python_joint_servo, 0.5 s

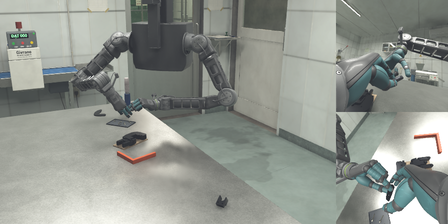R joints 31 39 -47 115 81 -95 24, 309 -91 138, -76 -3 -65, 44 71 -55, 63, tips 15 8 125, 24 86 125, 6 86 125, -10 40 66. L joints 14 37 -87 122 -82 -53 138, 301 -77 136, 47 -78 -41, -75 -10 -65, 0, tips 16 -39 124, 16 -55 125, 6 -45 63, -10 -43 56. Torso joints 351. Base. Camera 1949 776 700, -89 -34 -30, -35 94 -1
right.servo_j([0.549, 0.683, -0.827, 2.015, 1.420, -1.651, 0.422])
right.gripper.move(0.063)
right.move_thumb(0.015, 0.008, 0.125)
right.move_index(0.024, 0.086, 0.125)
right.move_middle(0.006, 0.086, 0.125)
right.move_ring(-0.010, 0.040, 0.066)
left.servo_j([0.244, 0.650, -1.523, 2.131, -1.432, -0.921, 2.403])
left.gripper.move(0.000)
left.move_thumb(0.016, -0.039, 0.124)
left.move_index(0.016, -0.055, 0.125)
left.move_middle(0.006, -0.045, 0.063)
left.move_ring(-0.010, -0.043, 0.056)
torso.move(0.351)
base.move(0.000, 0.000, 0.000)

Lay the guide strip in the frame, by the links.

right.servo_j([0.550, 0.682, -0.827, 2.012, 1.423, -1.653, 0.420])
right.gripper.move(0.052)
right.move_thumb(0.015, 0.013, 0.125)
right.move_index(0.024, 0.080, 0.125)
right.move_middle(0.006, 0.080, 0.126)
left.move_thumb(0.018, -0.050, 0.120)
left.move_index(0.017, -0.046, 0.122)
left.move_middle(0.006, -0.045, 0.062)
